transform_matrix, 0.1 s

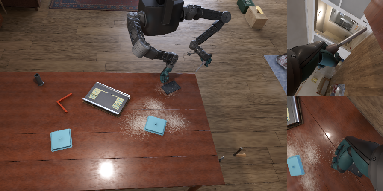R 440 -85 84, 87 -20 -45, -50 -31 -81, 3, tips 18 34 106, 19 60 108, 6 44 74, -10 40 66. L 377 359 119, 44 51 -74, -86 -2 -52, 0, tips 36 -61 104, 20 -34 72, 5 -34 71, -9 -30 66. Base. Camera 1409 -728 1419, -54 26 -80, 33 94 8
right matrix: -0.020 -0.497 0.867 0.440 -0.928 -0.315 -0.202 -0.085 0.373 -0.809 -0.455 0.084; gripper: 0.003; thumb: 0.018 0.034 0.106; index: 0.019 0.060 0.108; middle: 0.006 0.044 0.074; ring: -0.010 0.040 0.066
left matrix: 0.276 -0.856 0.437 0.377 -0.859 -0.016 0.512 0.359 -0.431 -0.517 -0.739 0.119; gripper: 0.000; thumb: 0.036 -0.061 0.104; index: 0.020 -0.034 0.072; middle: 0.005 -0.034 0.071; ring: -0.009 -0.030 0.066
base: 0.000 0.000 0.000

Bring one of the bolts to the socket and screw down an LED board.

right matrix: 0.292 -0.450 0.844 0.437 -0.814 -0.581 -0.028 -0.069 0.503 -0.678 -0.536 0.075
left matrix: 0.276 -0.857 0.436 0.378 -0.860 -0.018 0.510 0.360 -0.429 -0.516 -0.742 0.118; thumb: 0.035 -0.064 0.103; index: 0.022 -0.045 0.058; middle: 0.006 -0.046 0.057; ring: -0.010 -0.043 0.053
